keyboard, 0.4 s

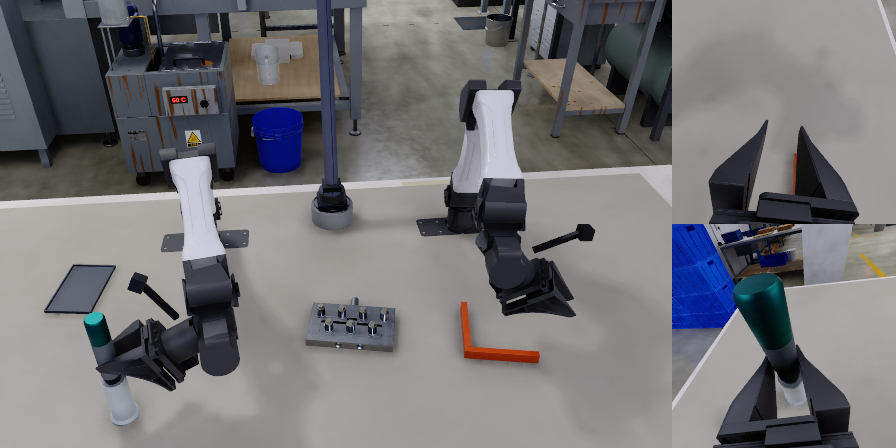R -368 710 645, -89 36 -28, -30 -1 95, 30. L 400 740 790, 59 79 -14, -23 0 -97, 40. Camera 847, -1 58 81, 100 1 0

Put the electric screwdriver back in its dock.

R> d1 f3 s1 z28 L> x1
